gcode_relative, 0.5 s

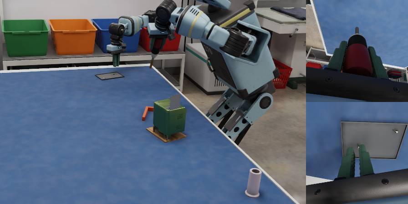R 566 -326 72, 0 0 -100, 87 49 0, 10. L 519 251 329, 0 -49 -87, 100 0 0, 37. Base. Camera 1120 2019 807, -30 -88 -37, -95 30 5

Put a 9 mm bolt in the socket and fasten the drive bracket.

T1 G91 G1 X2.3 Y-4.3 Z-9.2 A0.0 B0.0 C0.0 S9.9
T2 G91 G1 X0.0 Y-7.3 Z-4.7 A0.0 B0.0 C0.0 S0.4
M100 (base) 0.0 -0.4 0.0
